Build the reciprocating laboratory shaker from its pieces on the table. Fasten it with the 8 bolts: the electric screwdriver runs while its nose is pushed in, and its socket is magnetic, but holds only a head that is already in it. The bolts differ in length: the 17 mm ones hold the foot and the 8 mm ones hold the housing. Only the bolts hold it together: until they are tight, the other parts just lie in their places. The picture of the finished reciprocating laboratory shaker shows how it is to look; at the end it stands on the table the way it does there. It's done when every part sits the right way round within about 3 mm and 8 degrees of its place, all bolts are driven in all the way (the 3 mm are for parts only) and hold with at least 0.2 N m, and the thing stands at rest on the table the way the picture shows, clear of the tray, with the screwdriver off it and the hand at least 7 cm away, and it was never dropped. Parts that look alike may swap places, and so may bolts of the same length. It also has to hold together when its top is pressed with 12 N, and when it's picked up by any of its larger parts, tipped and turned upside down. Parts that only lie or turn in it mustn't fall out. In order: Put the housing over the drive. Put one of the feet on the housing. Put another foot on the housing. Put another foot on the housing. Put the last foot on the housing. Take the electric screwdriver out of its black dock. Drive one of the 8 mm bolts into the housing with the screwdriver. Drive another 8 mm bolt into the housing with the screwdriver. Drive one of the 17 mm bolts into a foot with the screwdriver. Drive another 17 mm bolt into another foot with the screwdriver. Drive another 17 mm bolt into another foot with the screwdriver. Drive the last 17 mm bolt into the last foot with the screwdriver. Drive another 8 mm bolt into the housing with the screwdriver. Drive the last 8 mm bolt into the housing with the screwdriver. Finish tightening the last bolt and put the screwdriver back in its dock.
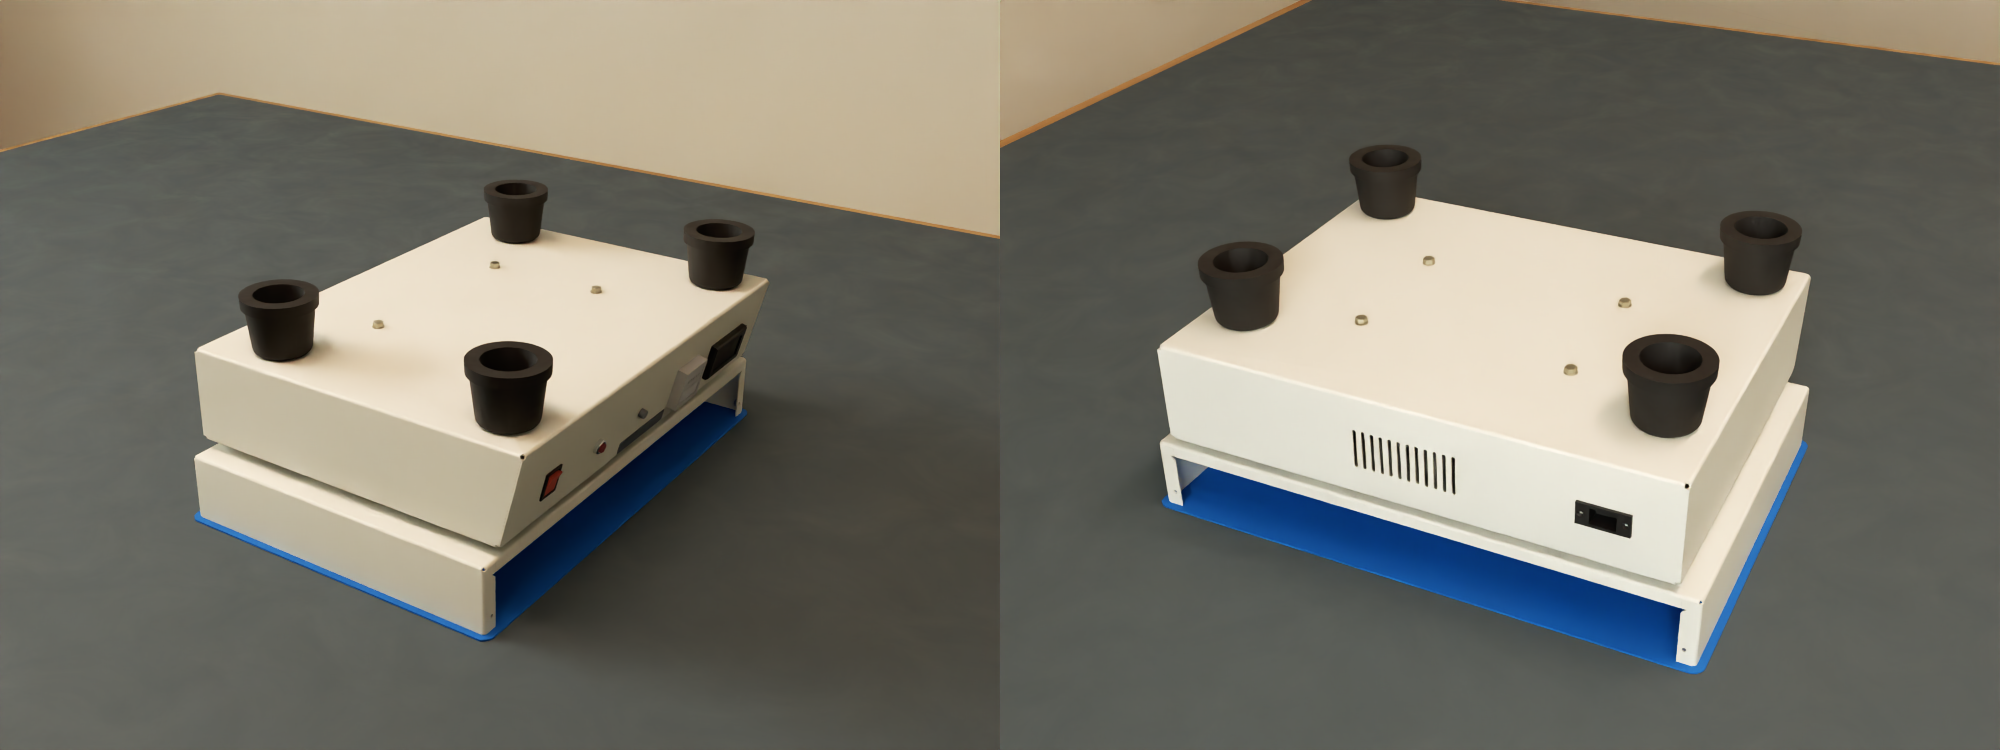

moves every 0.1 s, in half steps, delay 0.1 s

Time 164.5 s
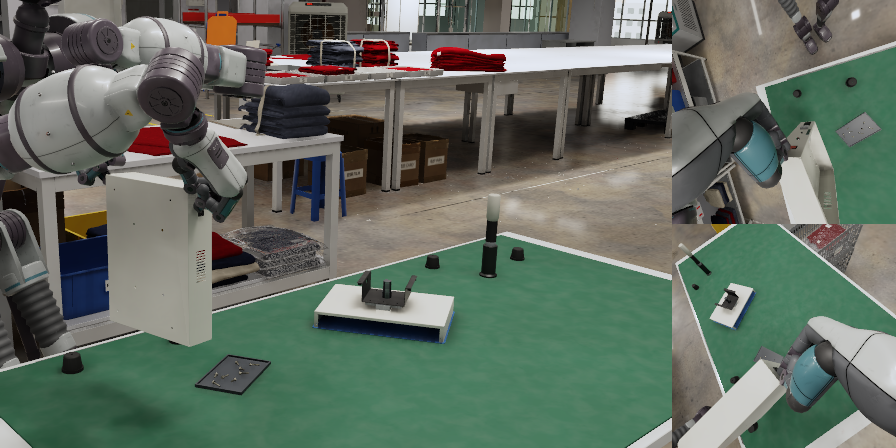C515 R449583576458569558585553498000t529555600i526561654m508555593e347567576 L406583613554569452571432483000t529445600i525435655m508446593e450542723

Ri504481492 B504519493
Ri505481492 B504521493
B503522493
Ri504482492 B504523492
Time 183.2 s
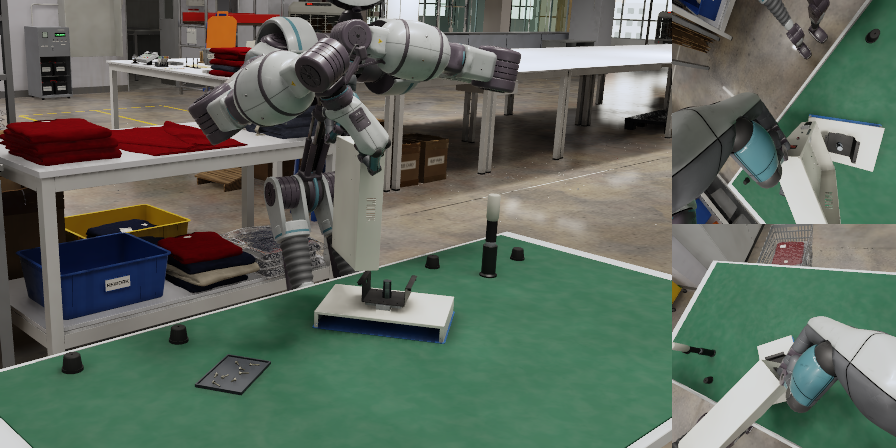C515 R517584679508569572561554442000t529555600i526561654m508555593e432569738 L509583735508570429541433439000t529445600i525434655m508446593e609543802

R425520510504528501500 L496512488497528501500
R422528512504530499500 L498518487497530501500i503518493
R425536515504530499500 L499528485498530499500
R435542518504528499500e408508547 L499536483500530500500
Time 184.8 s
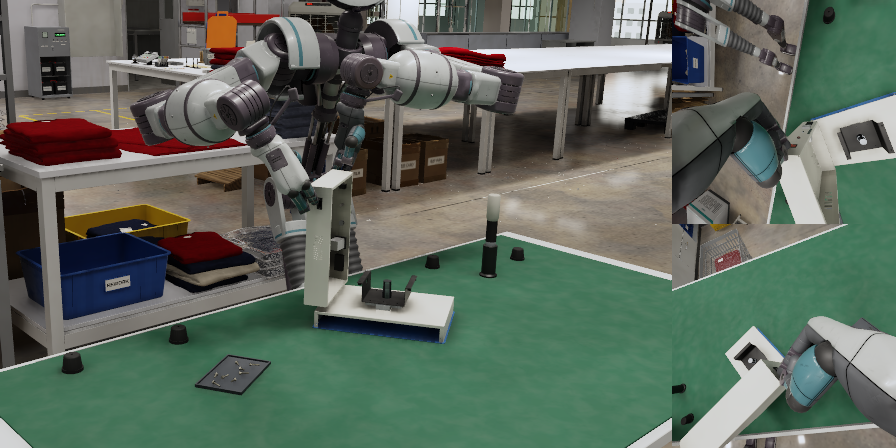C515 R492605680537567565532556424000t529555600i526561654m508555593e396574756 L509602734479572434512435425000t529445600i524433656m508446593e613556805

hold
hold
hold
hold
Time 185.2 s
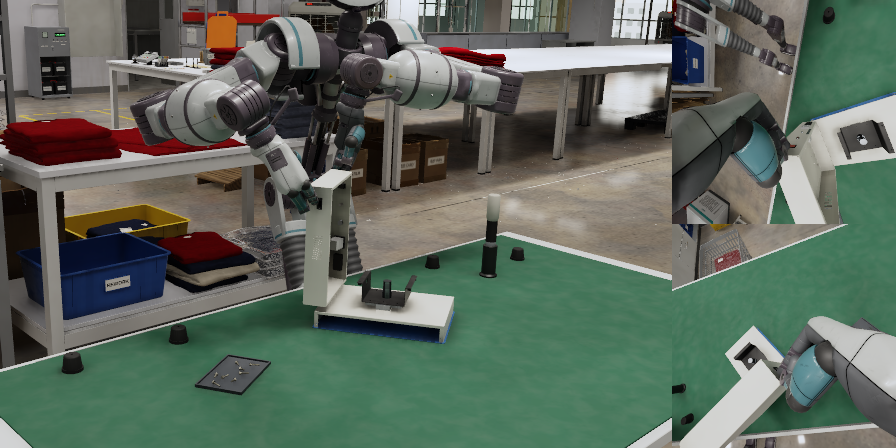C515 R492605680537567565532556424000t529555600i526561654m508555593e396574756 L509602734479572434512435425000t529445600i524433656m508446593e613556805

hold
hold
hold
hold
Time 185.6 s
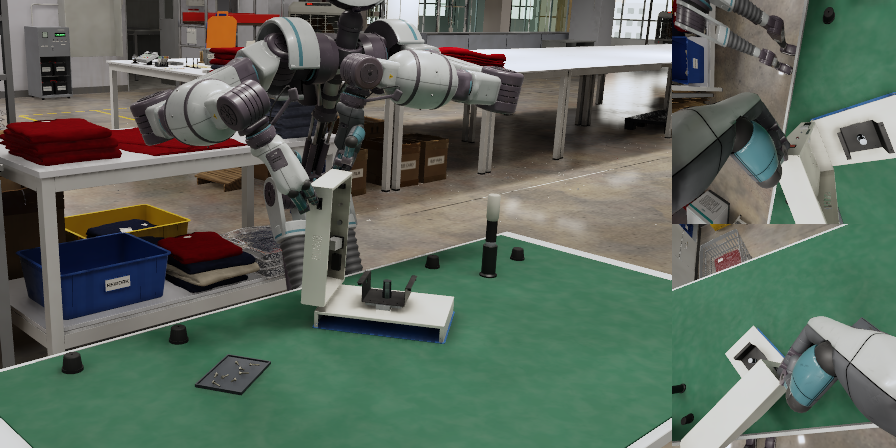C515 R492605680537567565532556424000t529555600i526561654m508555593e396574756 L509602734479572434512435425000t529445600i524433656m508446593e613556805

hold
hold
hold
hold
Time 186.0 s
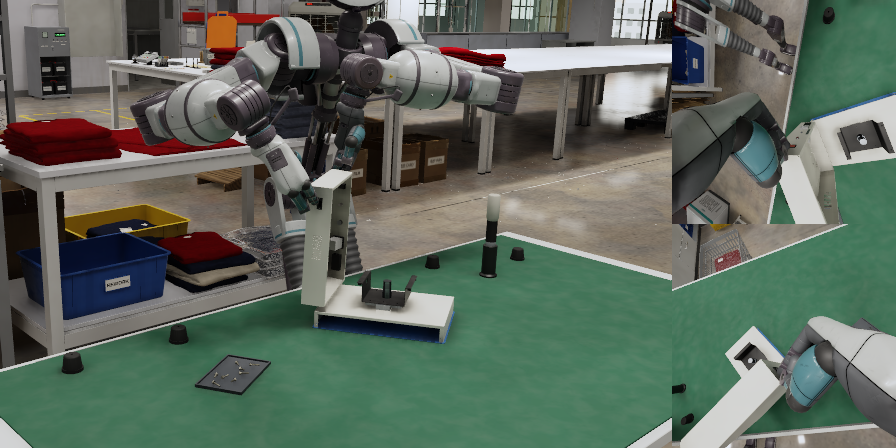C515 R492605680537567565532556424000t529555600i526561654m508555593e396574756 L509602734479572434512435425000t529445600i524433656m508446593e613556805

hold
hold
hold
hold
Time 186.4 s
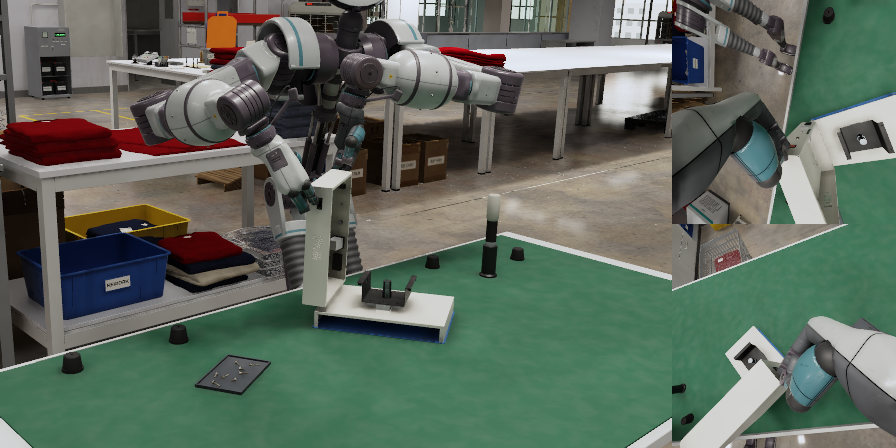C515 R492605680537567565532556424000t529555600i526561654m508555593e396574756 L509602734479572434512435425000t529445600i524433656m508446593e613556805

hold
hold
hold
hold
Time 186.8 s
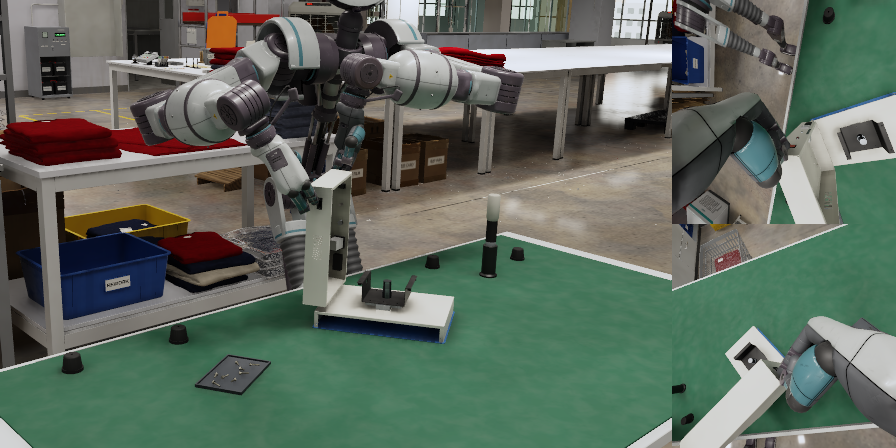C515 R492605680537567565532556424000t529555600i526561654m508555593e396574756 L509602734479572434512435425000t529445600i524433656m508446593e613556805

hold
hold
hold
hold
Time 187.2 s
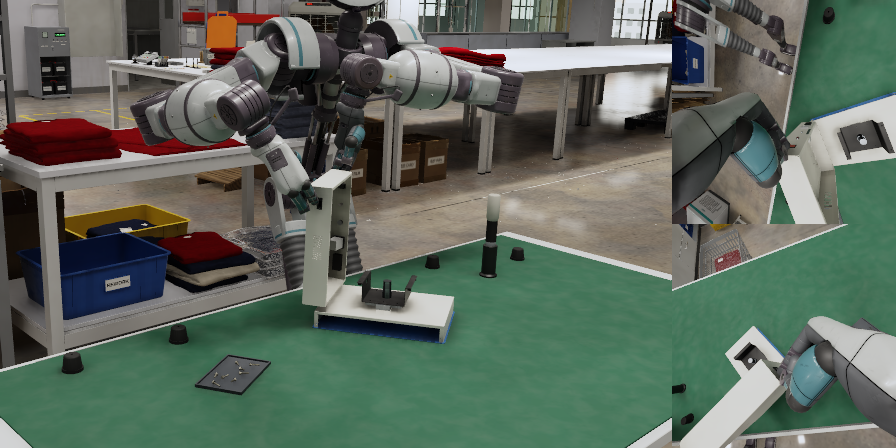C515 R492605680537567565532556424000t529555600i526561654m508555593e396574756 L509602734479572434512435425000t529445600i524433656m508446593e613556805

hold
hold
hold
hold
hold
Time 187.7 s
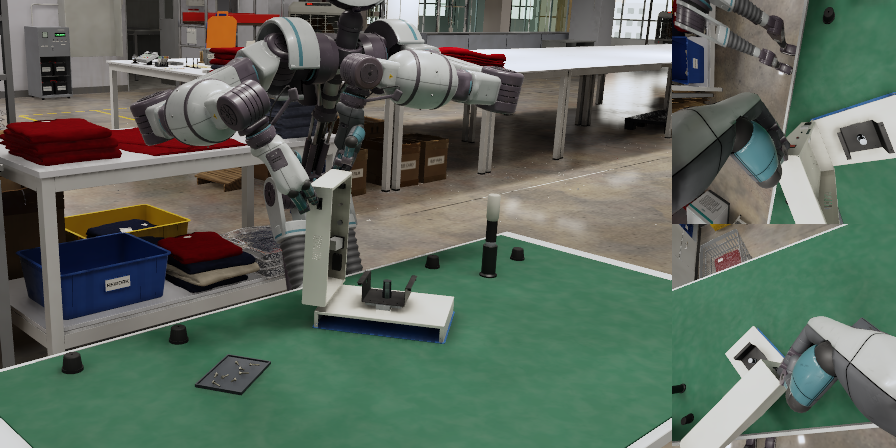C515 R492605680537567565532556424000t529555600i526561654m508555593e396574756 L509602734479572434512435425000t529445600i524433656m508446593e613556805

hold
hold
hold
hold
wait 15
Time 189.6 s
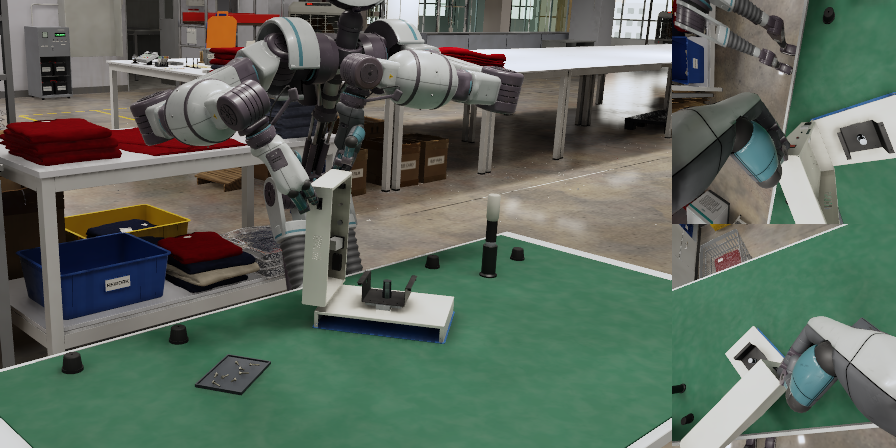C515 R492605680537567565532556424000t529555600i526561654m508555593e396574756 L509602734479572434512435425000t529445600i524433656m508446593e613556805

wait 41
R506506515503498499500 L498500489
R506510515 L499504489497500501500
R508516515 L501508490
R513516513503498499500 L506508487
R525516508 L518508485497500501500
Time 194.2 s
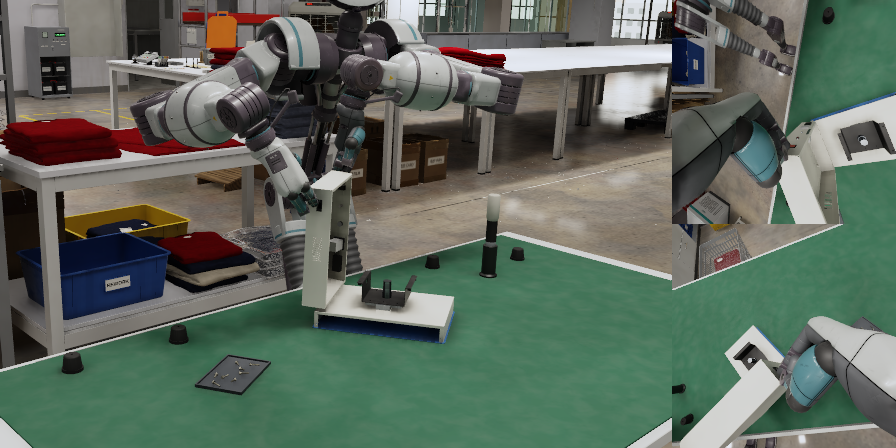C515 R492607680538566565532556424000t529555600i526561654m508555593e396575757 L509604734478572434512435425000t529445600i525433656m508446593e613558806

R539514505503498499500 L532508481
R557510500 L548506476
R572506499e546512476 L563504471
R582510496500500500500 L575510466496500501500
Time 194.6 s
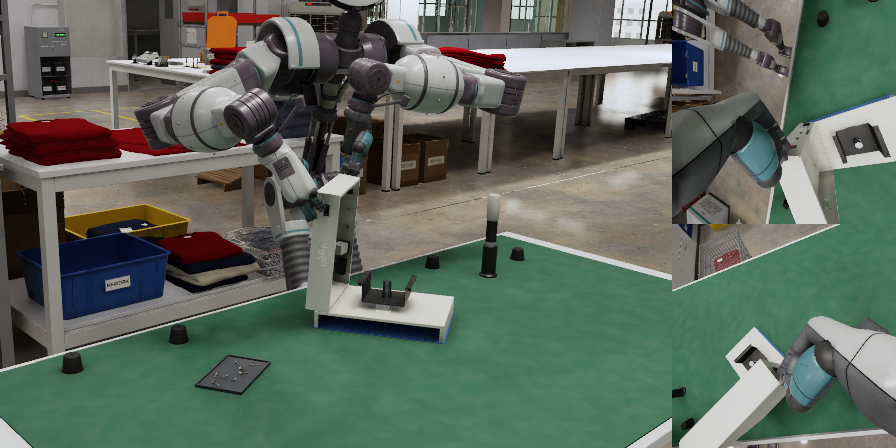C515 R499608678538566565532557424000t529555600i526560654m508555593e403578753 L516605732478573435511436424000t529445600i525435655m508446593e619559809

R586514495 L580516464
R588522496 L580522464
R586528495 L578524463494500500500
R585534497500498500500 L574530464e533510528
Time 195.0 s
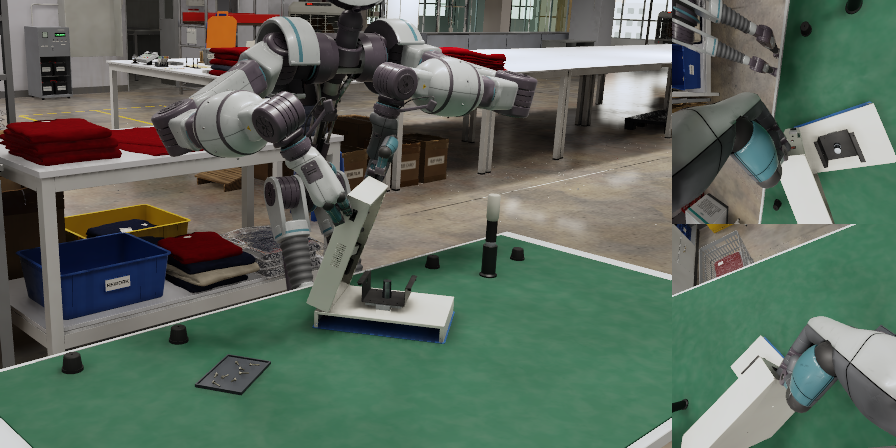C515 R514611674539566564530556423000t529555600i526560654m508555593e415581747 L532608728477572435511435424000t529445600i525438654m508446593e627561816

R583538498 L570534467
R580542500 L568540468i503515494
R578546499498498499500 L567546472494500500500
R577552498 L565550471493500502500
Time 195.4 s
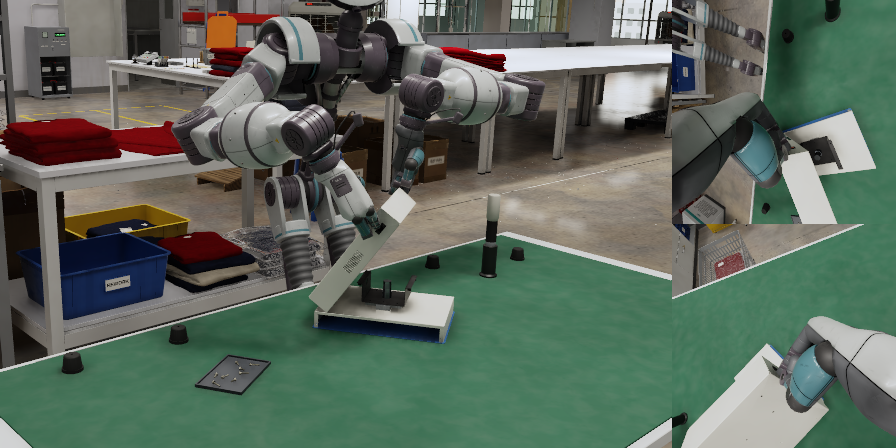C515 R528617670539567564530556423000t529555600i526560654m508555593e428584744 L547616725477572434511435425000t529445600i526439654m508446593e633564822

R574556500498498499500 L560554472493500502500i502515493
R570558500498498499500 L556556472i501516493
R567560502 L554560472494500500500i501517493e511524518
R563564502498498499500 L549564472i503519492
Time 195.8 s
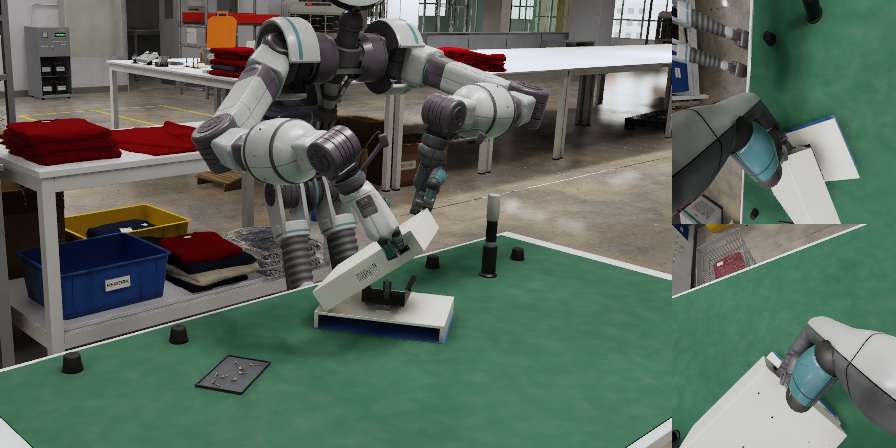C515 R542630667539568562529555422000t529555600i526560654m508555593e440589742 L562629721476570433511433426000t529445600i526439654m508446593e637570827

R558568505498496499500 L546566476494500500500i503518492
R551566507498496499500e544518502 L537564479494500500500i502516492
R544558507 L528556480
R535542510498498499500 L515540482494500500500i502517492
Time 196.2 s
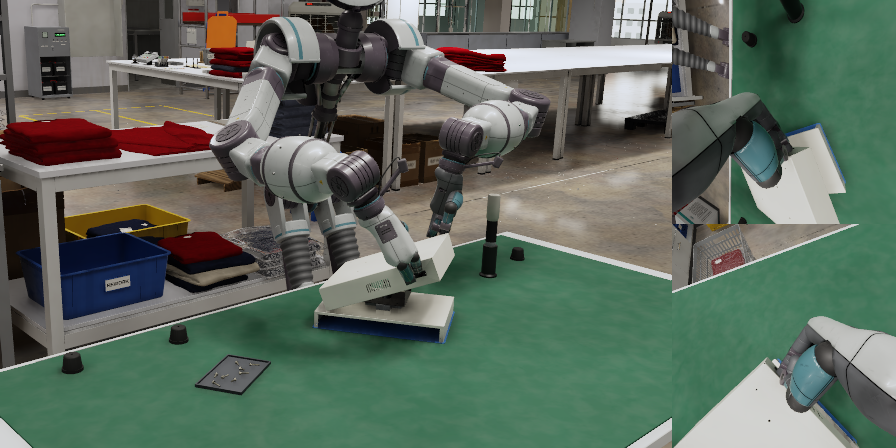C515 R550641665538569562530554421000t529555600i526560654m508555593e450591742 L570641719476569432511432427000t529445600i526441653m508446593e638576831

R525532513 L506526483i503516493
R518520515 L501510485
L496500486i504517492
Li503516493
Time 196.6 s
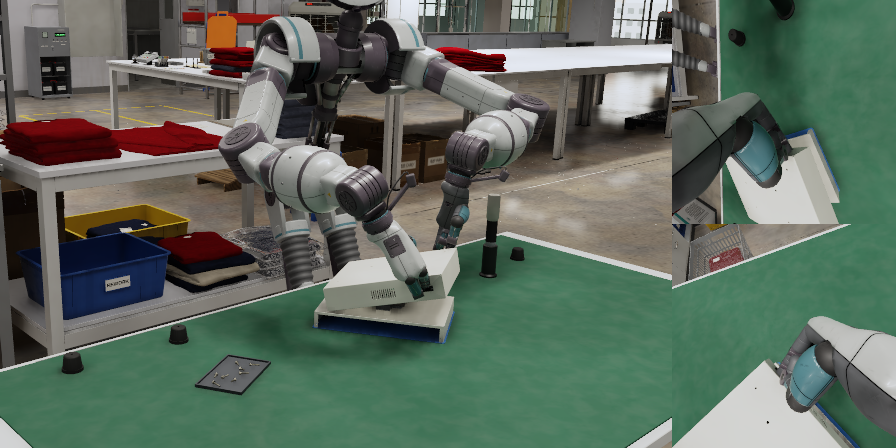C515 R553646664538569561529553421000t529555600i526560654m508555593e452593743 L572646719476569431511432428000t529445600i526442653m508446593e638578832

hold
Li503514493
Li503514493
hold
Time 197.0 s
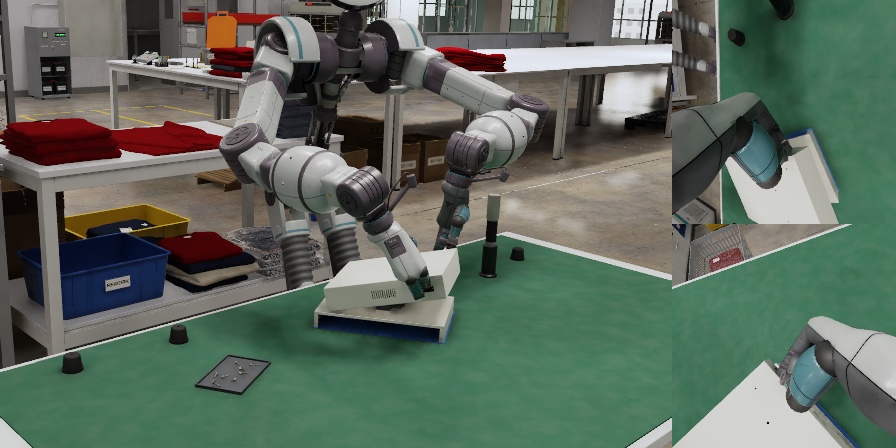C515 R553646664538570561529553420000t529555600i526560654m508555593e452593743 L572646719477569431512432428000t529446600i526442653m508446593e638578832

L492496485i503516493
hold
Li504517492
Li503514493
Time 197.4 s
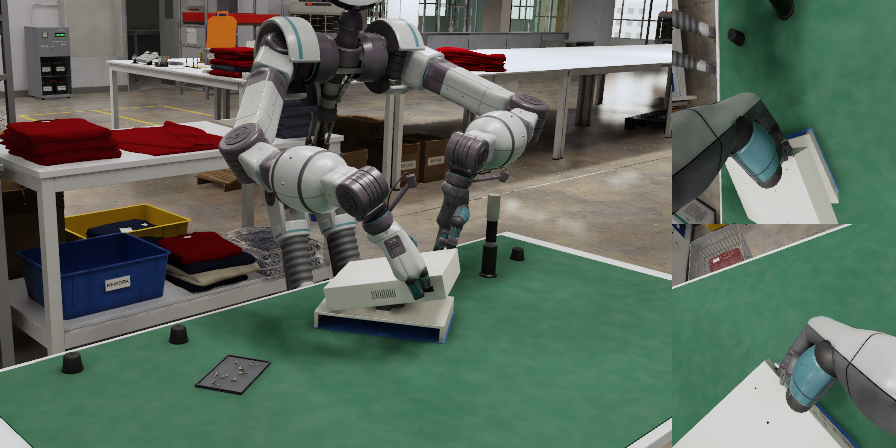C515 R553646664538570561529553420000t529555600i526560654m508555593e452593743 L572646719477569431511432428000t529446600i526442653m508446593e638578832

Li503513494
Li503514493
Li503516493
hold
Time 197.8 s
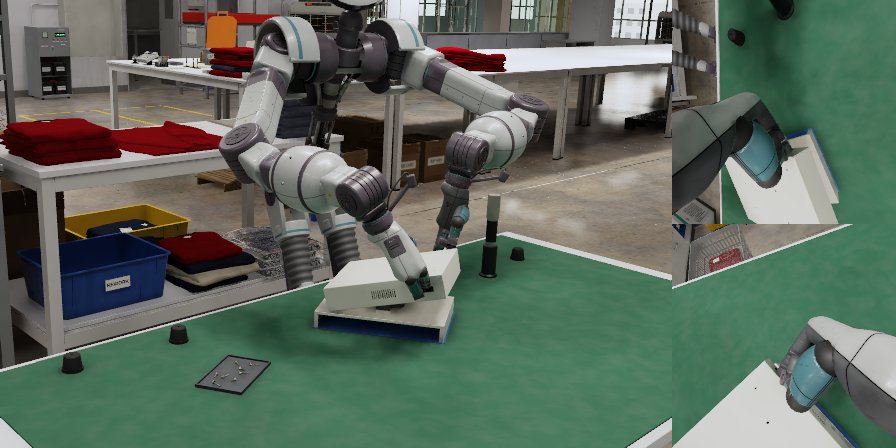C515 R553646664538570561529553420000t529555600i526560654m508555593e452593743 L572646719477569431511432428000t529445600i526443653m508446593e638578832

Li503515493
Li503514493
Li502513494
hold
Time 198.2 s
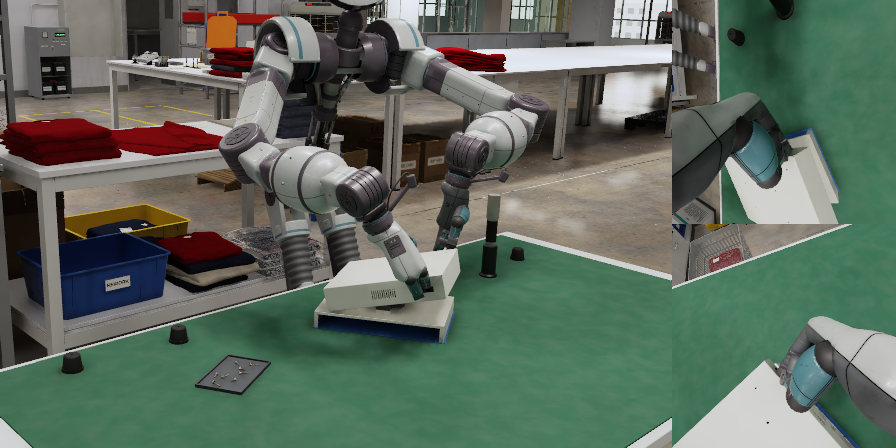C515 R553646664538570561529553420000t529555600i526560654m508555593e452593743 L572646719477569431512432428000t529445600i530443653m508446593e638578832

Li502515493
L494496487
Li497513493
Li502514493
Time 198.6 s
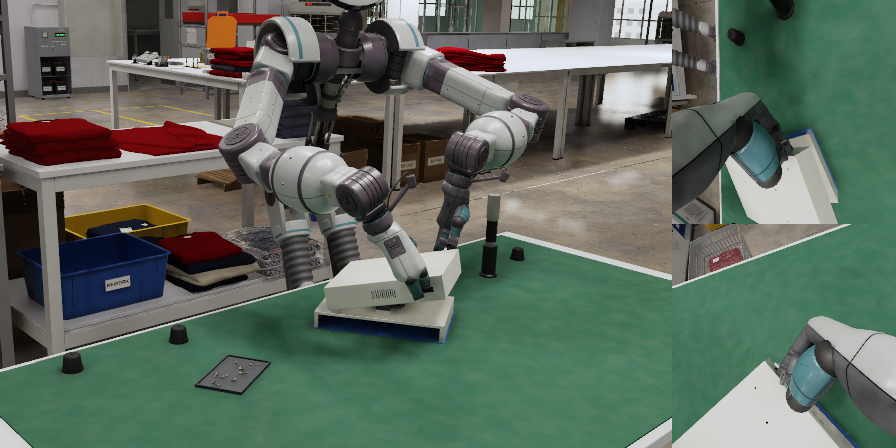C515 R553646664538570561529553420000t529555600i526560654m508555593e452593743 L573646719477569431512432428000t529445600i526444652m508446593e638578832

Li504515493
hold
hold
Li504514493
Li503513494
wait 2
Li503513494
Li503512494
hold
Li502511495
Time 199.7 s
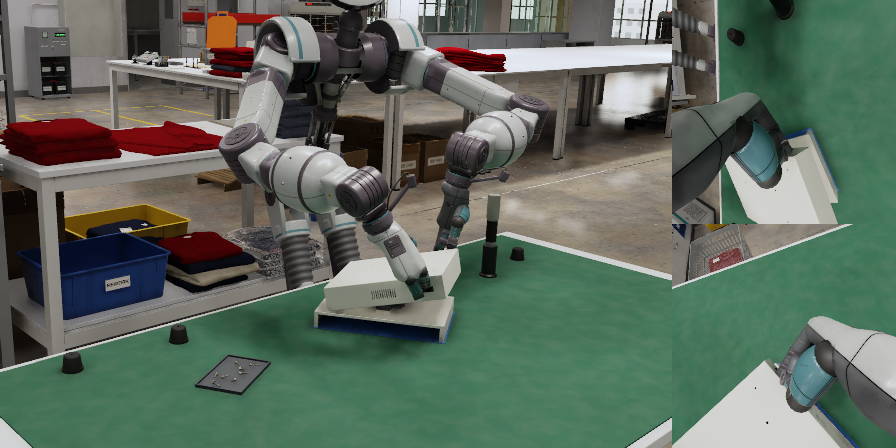C515 R553646664538570561529553420000t529555600i526560654m508555593e452593743 L573646719477568431512431428000t529445600i527444652m508446593e638578832

hold
Li502511495
hold
hold
Li501513494
hold
hold
Li503512494
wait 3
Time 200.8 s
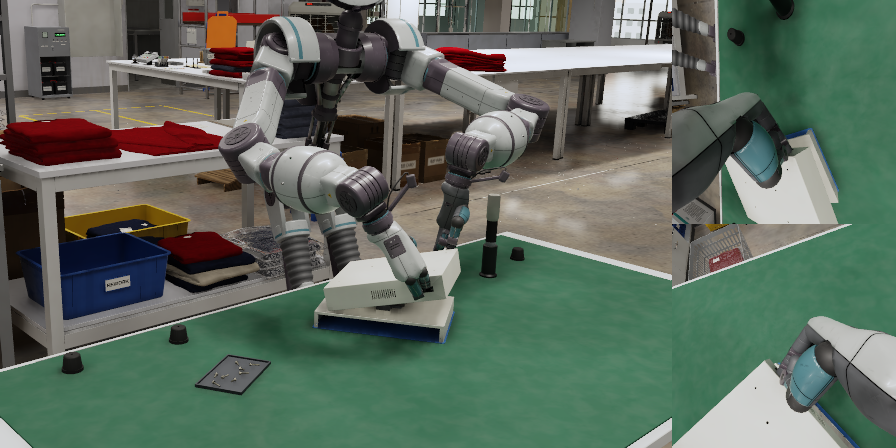C515 R553646664538570561529553420000t529555600i526560654m508555593e452593743 L572646719477569431512432428000t529445600i526444652m508446593e638578832

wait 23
R511506516 L492498487497500501500
R511510516502494501500 L489504488497498501500
R511516518502492501500 L486510491496496501500
R513520519501492498500 L484514492496496501500
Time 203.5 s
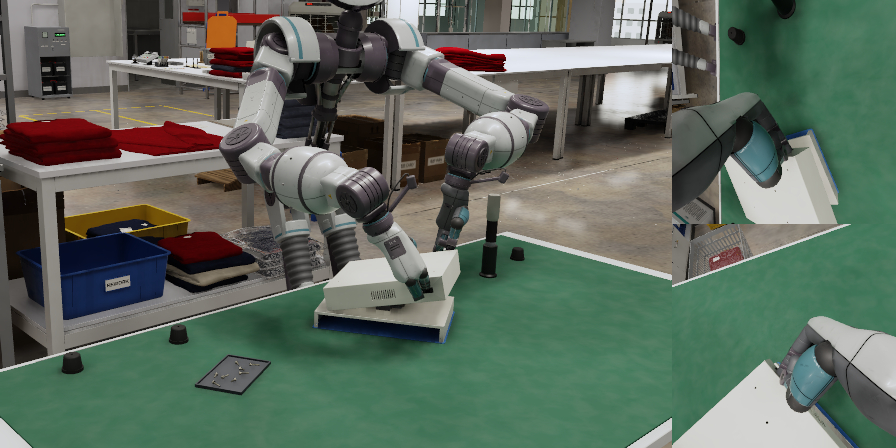C515 R553647664537570561530553421000t529555600i526560654m508555593e453593743 L572647719478568430513431428000t529445600i527444652m508446593e638579833

R512528521501492498500 L482518492496496501500
R510532520 L480522491
R509532518500494500500 L482524490497498501500
R509530518 L486524487e490510492
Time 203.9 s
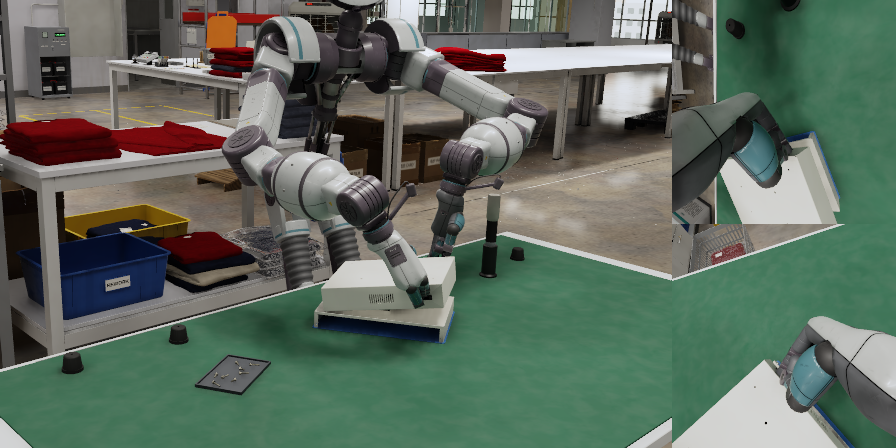C515 R552653665535571562533552421000t529555600i526560654m508555593e454595743 L570653720480568430515431429000t529445600i527445652m508446593e637582833

R509526518 L490520486496500501500
R509524518 L490516486
R511518516 L492512487
R511518516 L492510485
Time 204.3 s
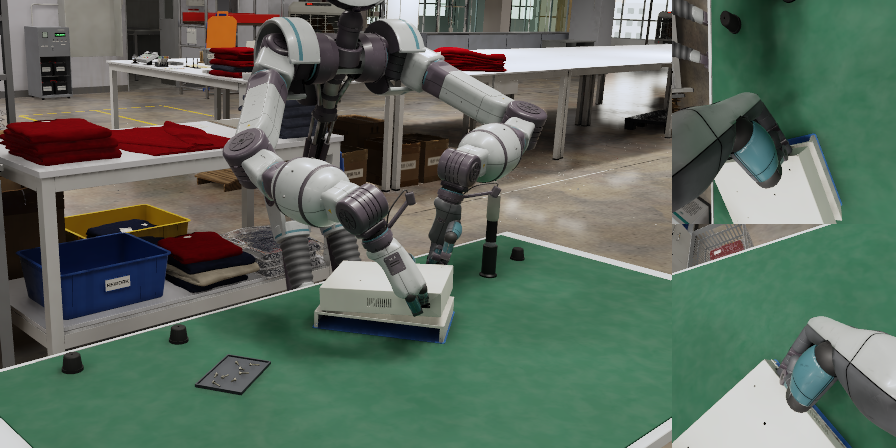C515 R552656665535571561533552421000t529555600i526560654m508555593e455596744 L569657721480568429516431430000t529445600i527445652m508446593e637584833

R511518516 L492510485
R509518516 L492506485
L492504485
R509510516 L494502485
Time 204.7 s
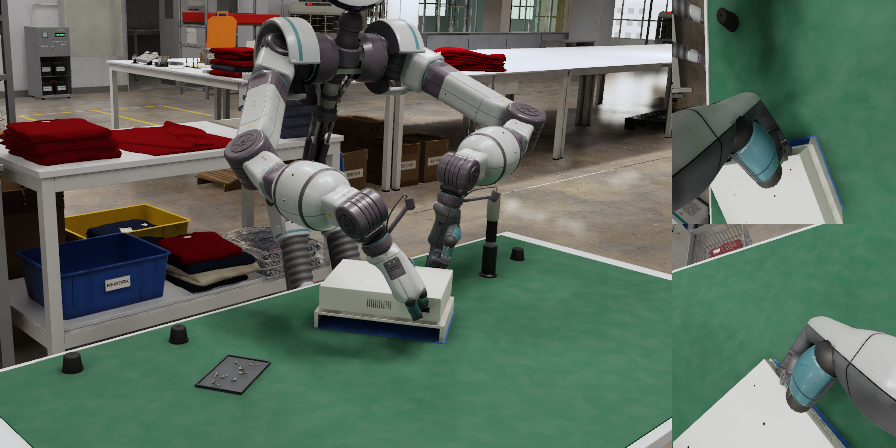C515 R552658665535571561533552421000t529555600i526560654m508555593e455597744 L569659721480568429516431430000t529445600i527445651m508446593e636585833

R510506514
R511506512 L496500488
R509506510 L497498490497500501500
R506504506 L497498495
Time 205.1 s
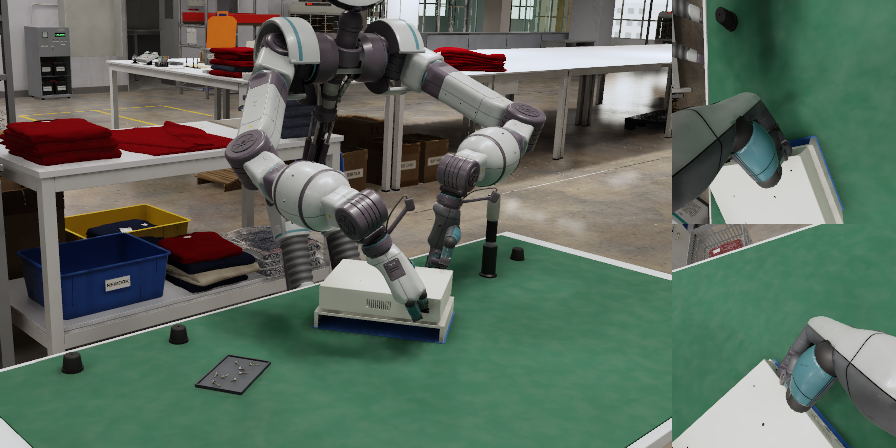C515 R552658665535571562533552421000t529555600i526558653m508555593e456597744 L569659721480567429516431430000t529445600i527447651m508446593e636586834

R504504506 L499496497
R503502503 L500496500
R501502498500496500500 L499494504
R500500494i502491495 L498494506
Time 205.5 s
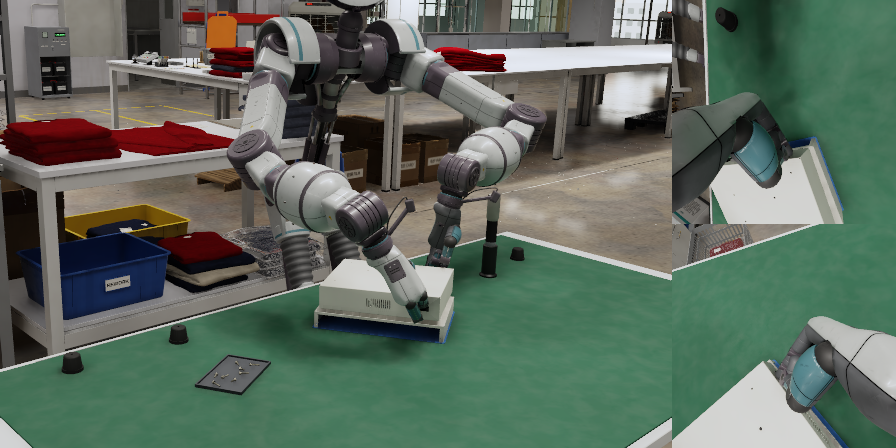C515 R552659664534570562534553422000t529554600i527552651m508555593e457596744 L569659722480567428516430430000t529445600i528450649m508446593e637586835

R499502491503496499500 L495492509501498498500
R499500489503496499500i501495497 L494490513503496499500
R499500489503496499500i498504502 L492492510503496499500i498493504
R497500490i497511506 L497494509502496501500i497489506
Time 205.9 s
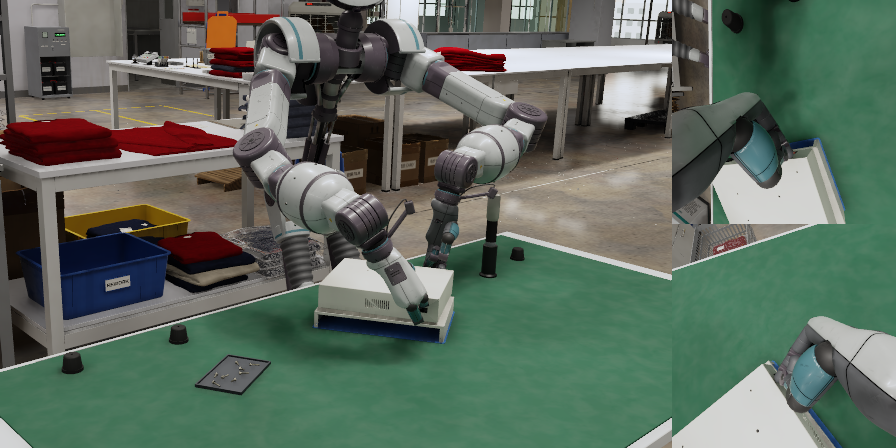C515 R552659662533569564536553424000t529554600i528547648m508555593e462595743 L568657724482568429517431430000t529445600i528451649m508446593e638585835

R497502495500498500500i497512506 Li498489505
hold
Ri499503501
hold
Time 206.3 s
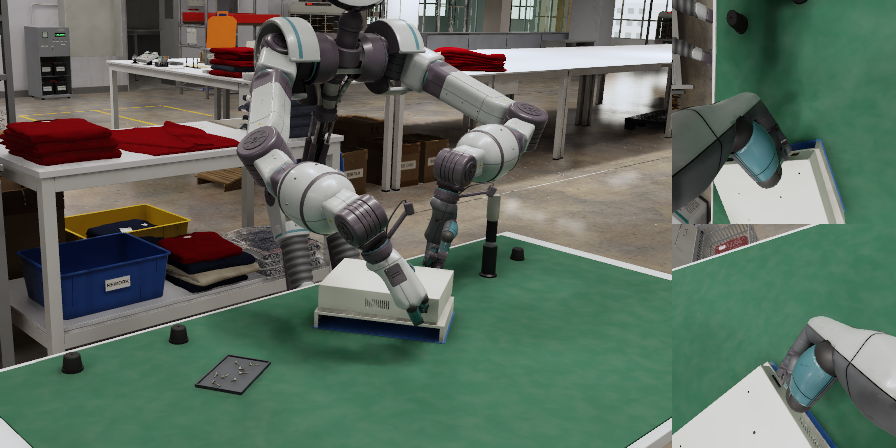C515 R552659662533569565537554424000t529555600i526558653m508555593e463594743 L568657725482568429518431430000t529445600i526440654m508446593e638585835

R500500500
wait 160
L498500499
R486498504 L488500504
R470496509 L476498509
R446496516500502500500 L456498517501502498500
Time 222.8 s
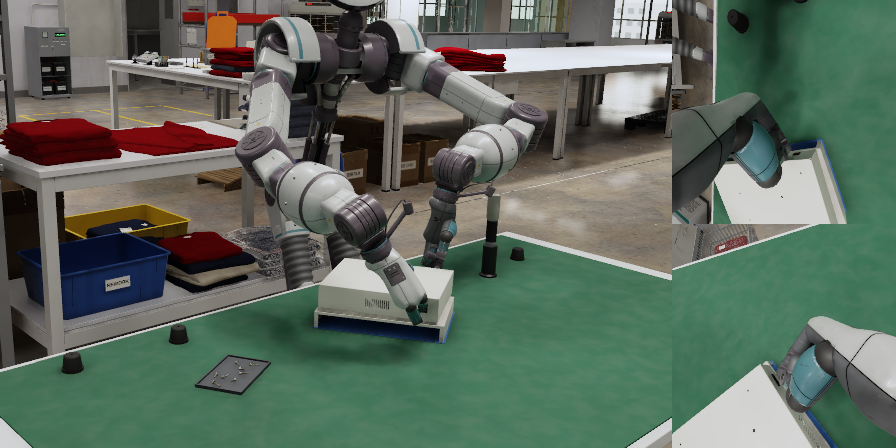C515 R549659663533569564537553424000t529555600i526558653m508555593e459595743 L566657725482568429518431430000t529445600i526440654m508446593e638585835

R431496523502504501500e411510514 L439496519501504498500e486498485
R421494526502504501500 L429496522500504500500
R421490526501504498500 L432496521500504500500
R434492526501504498500 L441498518
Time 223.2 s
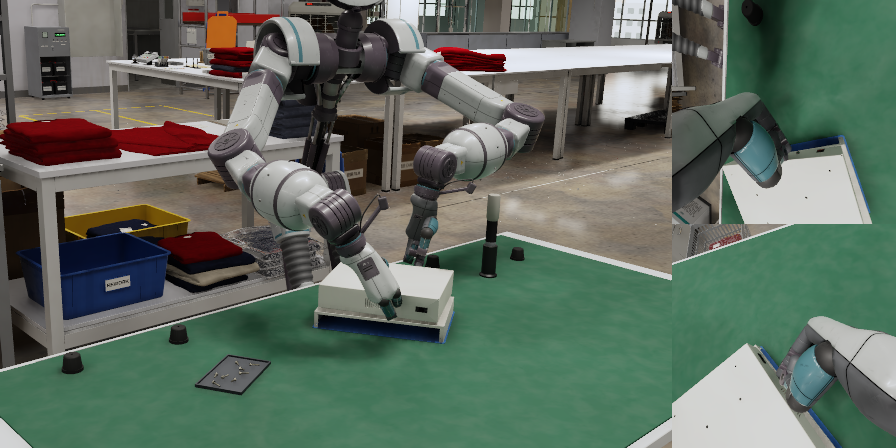C515 R534657667534569563535553423000t529555600i526558653m508555593e440597746 L553656729481568429516431429000t529445600i526440654m508446593e634586832

R452496524 L454498510500502500500
R477498519 L471498499
R495500515502500501500 L486502491
R504500512 L496500488
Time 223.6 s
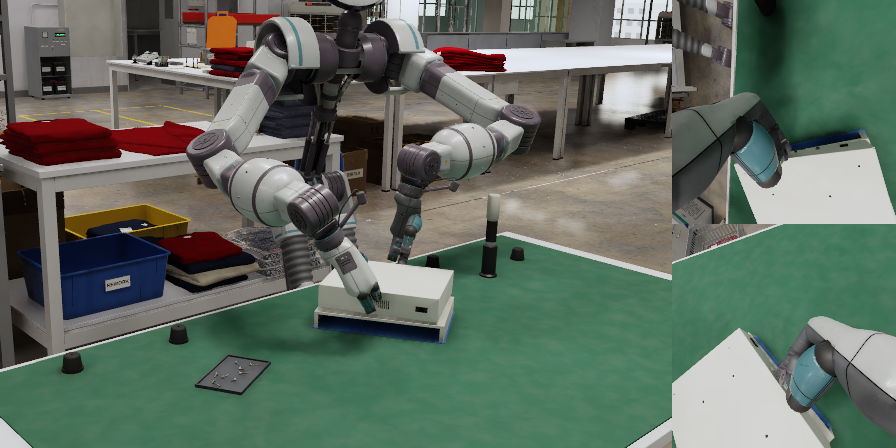C515 R528657672535569563534553422000t529555600i526558653m508555593e431598749 L546656730480568429515431429000t529445600i526440654m508446593e631587829

R505498510 L497500490
R502498507i500501501 L498496493
R503496505 L497494495
R503494503 L498492493
